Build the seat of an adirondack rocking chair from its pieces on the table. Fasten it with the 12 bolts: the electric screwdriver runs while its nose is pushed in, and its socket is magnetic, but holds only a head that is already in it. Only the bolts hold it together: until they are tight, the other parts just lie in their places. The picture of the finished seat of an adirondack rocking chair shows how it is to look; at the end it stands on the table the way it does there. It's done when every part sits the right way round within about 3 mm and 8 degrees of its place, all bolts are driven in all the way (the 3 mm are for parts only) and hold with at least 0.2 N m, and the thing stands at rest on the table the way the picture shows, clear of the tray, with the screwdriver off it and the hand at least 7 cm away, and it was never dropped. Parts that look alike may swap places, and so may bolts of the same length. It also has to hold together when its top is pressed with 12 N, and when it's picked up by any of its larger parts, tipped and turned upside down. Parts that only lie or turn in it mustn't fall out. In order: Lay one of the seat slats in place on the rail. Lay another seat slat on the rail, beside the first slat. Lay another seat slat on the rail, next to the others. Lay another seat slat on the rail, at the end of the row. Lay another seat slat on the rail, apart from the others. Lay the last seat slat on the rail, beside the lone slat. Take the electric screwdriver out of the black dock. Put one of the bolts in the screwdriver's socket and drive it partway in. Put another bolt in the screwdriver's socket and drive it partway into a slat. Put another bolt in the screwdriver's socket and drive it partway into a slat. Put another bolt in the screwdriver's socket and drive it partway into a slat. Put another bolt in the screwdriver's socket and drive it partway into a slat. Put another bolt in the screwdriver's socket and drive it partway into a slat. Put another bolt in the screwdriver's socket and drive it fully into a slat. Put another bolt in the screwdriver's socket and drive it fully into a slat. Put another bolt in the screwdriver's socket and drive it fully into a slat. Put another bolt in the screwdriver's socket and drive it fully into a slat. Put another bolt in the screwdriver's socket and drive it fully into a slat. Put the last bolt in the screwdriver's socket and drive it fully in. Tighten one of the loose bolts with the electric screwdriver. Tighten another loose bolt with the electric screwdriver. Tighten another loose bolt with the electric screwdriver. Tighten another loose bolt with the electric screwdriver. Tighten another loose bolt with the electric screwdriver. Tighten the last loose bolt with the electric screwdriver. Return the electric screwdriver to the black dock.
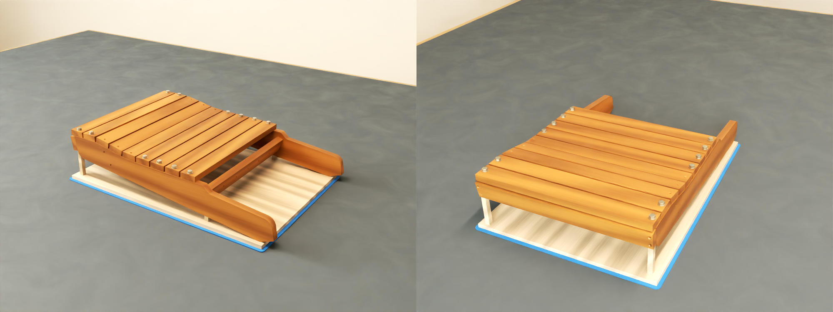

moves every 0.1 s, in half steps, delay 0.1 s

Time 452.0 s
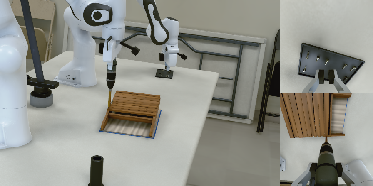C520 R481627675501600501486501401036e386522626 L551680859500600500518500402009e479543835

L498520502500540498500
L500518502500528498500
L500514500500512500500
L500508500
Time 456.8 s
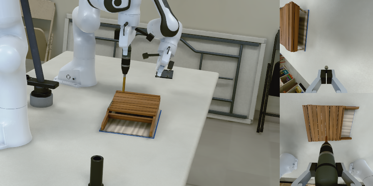C520 R496615695500600500486500401036e402522630 L534661765473580447485551585001e472527796

R562472577 L489482435470454570500
R562472577 L489482435472460572500
R562472577 L491482434474466575500
R560472577 L493482436474472577500
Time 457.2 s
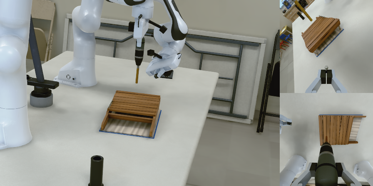C520 R510609712500600500486500401036e420526634 L531658750461550422433543561001e481533800

R558474577 L493486442478478571500e560548533
R558474575 L492488454481486559500
R556476567 L494490468484492545500
R545482554 L497494480490496531500
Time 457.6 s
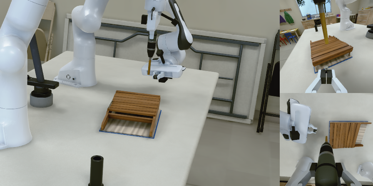C520 R523604728500600500486500401036e437535641 L529654738457517412412511545001e493541806

R528490539 L497498488493498520500
R515502521 L498500492497498512500
R508510508 L498500496498498506500
R502510502
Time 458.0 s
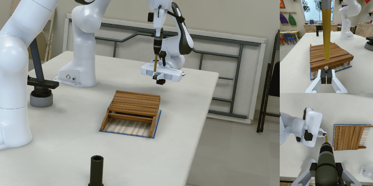C520 R528604735500600500486500401036e445543648 L528654735457507410410500544001e497546807

R500504502
R500500500
R500498500
hold
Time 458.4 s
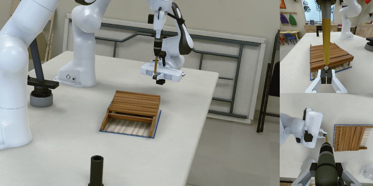C520 R528605735500600501487501401036e445544648 L528654735457507410410500543001e497546807

hold
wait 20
L500498500500500500509
L498494498
L498492496
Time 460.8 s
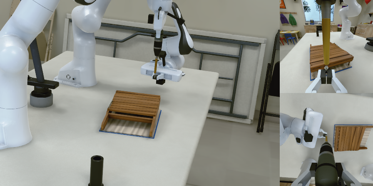C520 R529605735500600501487501401036e445544648 L528654735457507410410500543002e497546807

L500492498
L500492500500500500509
L500492500
L500490500
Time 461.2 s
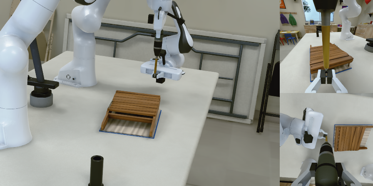C520 R528605735500600501487501401036e445544648 L528652735457507410410500543002e496544807

L500490500
L500488500
L500488500
L502490500498500500509
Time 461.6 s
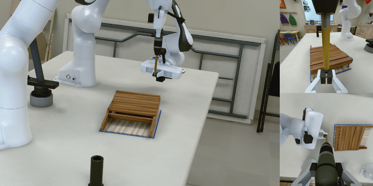C520 R528604735501600501487501401036e445544648 L528650735457507410410500543003e494543806

hold
L500498500
L500504498
L500506498
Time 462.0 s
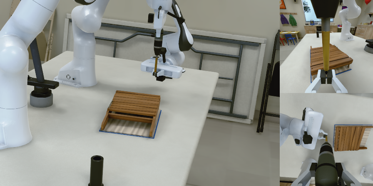C520 R529604735501600501487501401036e445544648 L528650735457507410410500543002e494543806

hold
hold
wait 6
L500500500500500500515
L500500500500500500512
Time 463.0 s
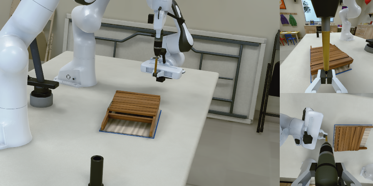C520 R529605735501600501487501401036e445544648 L528650734457507410410500543002e495543806

hold
hold
hold
hold
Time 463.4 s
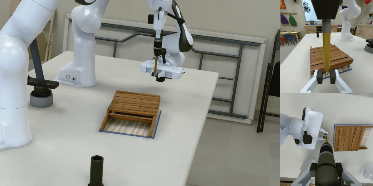C520 R528605735500600501487501401036e445544648 L528650734457507410410500543014e495543806

hold
hold
hold
hold
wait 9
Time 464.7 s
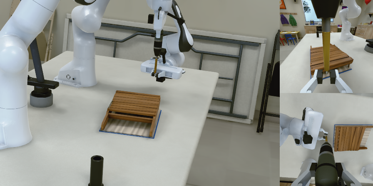C520 R528605735500600501487501401036e445544648 L528650734457507410410500543014e495543806

L500500502
R496496492 L505500510
R489496483 L509500520500500500496
R471498473 L516502539499502490500
R450506469 L519508559497504474500
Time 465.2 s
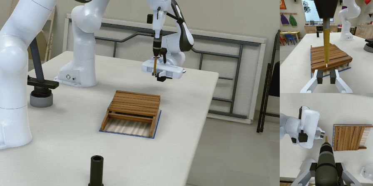C520 R527605733501600501486501401036e444542646 L529650737457507410410501544010e495544807

R430512466 L520514571493506448500
R416518464 L516520573492512424500
R408518463 L516520571491518412500
R408516461 L516520569491522410500
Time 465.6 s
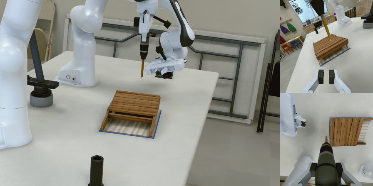C520 R511608725501600501487501401036e432532640 L533654753457522412423542548010e492542811

R412516463 L514520571491526412500
R416518466 L510520574492532414500
R432516471 L510522574494536418500
R451512479 L512522571496540420500
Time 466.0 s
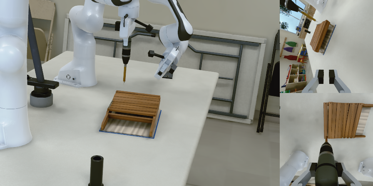C520 R492613718501600501486501401036e414524635 L536658769460543419477581554010e487538812

R473510489 L512522573496544420500
R490512497 L510520574496548422500
R498510498 L510520574498552426500
R498508498 L514520573500556428500e485494513
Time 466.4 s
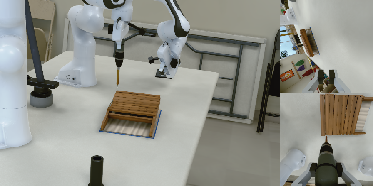C520 R487616715500600501486501401036e408523634 L539663785466562429545577546010e483536814

L514522573502560432500
L512522573503564436500
R500498500 L512520571505568440500
L512518573505568442500
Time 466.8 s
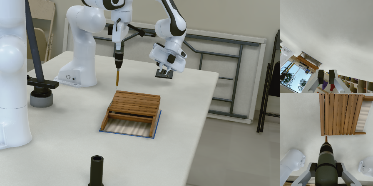C520 R487617715500600501486501401036e409523634 L542667801473579445591540512010e480535816

L512518569507572446500
L512518571509574449500
L512518571512578453500
L512518575514578457500
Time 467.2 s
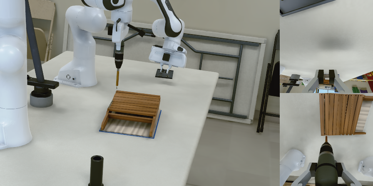C520 R487617715501600501486501401036e409523634 L544671817481591462591502459010e479535819

L514520573514580461500
L512520573516582465500
L512520569518582469500
L514520567521580473500
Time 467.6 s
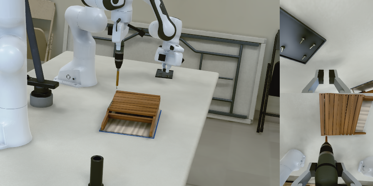C520 R487617715501600501486501401036e408523634 L547675833491598481548488413010e478537823

L513518557519568481500
L508514546515554487500
L506508532512538491500
L503506522508524496500
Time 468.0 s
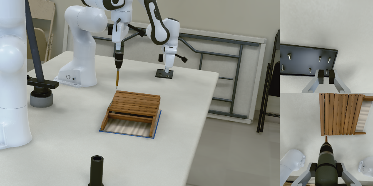C520 R487617715501600501486501401036e409523634 L550678845499600496500496400010e479539827

L503504514506514498500
L500504508504508498500
L500502504
hold
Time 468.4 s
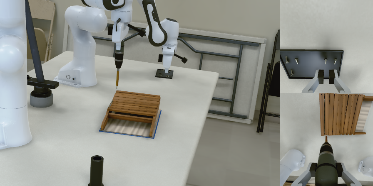C520 R487617715501600501486501401036e409523634 L550679847501600500489500401010e480540828

hold
hold
hold
hold
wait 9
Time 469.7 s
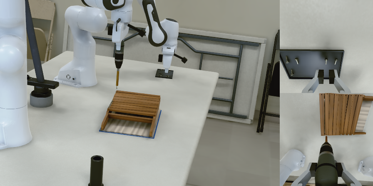C520 R487617715501600501486501401036e409523634 L550679848501600500490500401010e480540828

hold
hold
hold
hold
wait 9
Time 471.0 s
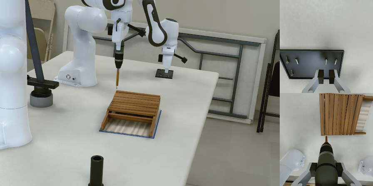C520 R487617715501600501486501401036e409523634 L550679848501600500490500401010e480540828

hold
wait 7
R500500500
R502504500
R504510498
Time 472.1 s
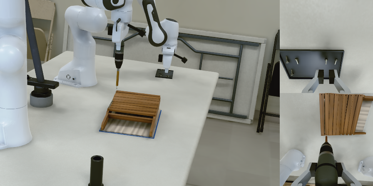C520 R487617715501600501486501401036e409523634 L550679848501600500490500401010e480540828

R506514496
R504514496
R502508498
R502504500
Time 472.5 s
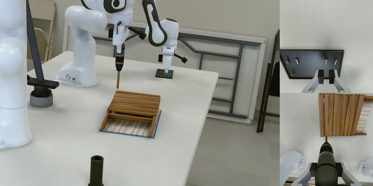C520 R488620714500600501486501401036e410524634 L550679848501600500490500401010e480540828

R500504500
R500504500
hold
hold
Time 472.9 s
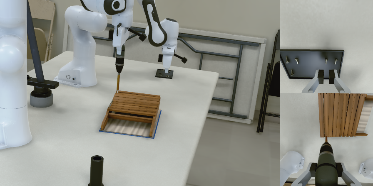C520 R488622714501600501486501401036e411524634 L550679848501600500490500401010e480540828

hold
hold
hold
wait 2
R500500500
